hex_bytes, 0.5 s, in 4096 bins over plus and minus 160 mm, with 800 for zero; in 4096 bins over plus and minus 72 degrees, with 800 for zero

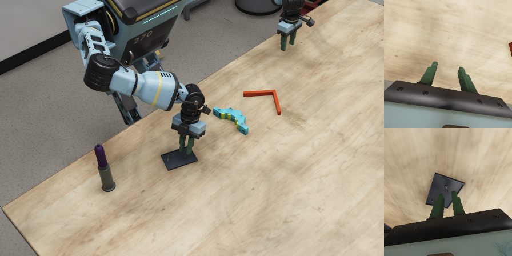R -68 1211 1117, -16 96 -25, 85 0 -53, 19. L 364 1149 1648, 0 100 0, -70 0 -71, 50. Base. Camera 1251, -3 70 71, 100 4 0

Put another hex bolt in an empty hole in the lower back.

8357F2843800800800E628008008008008008008AE800800800
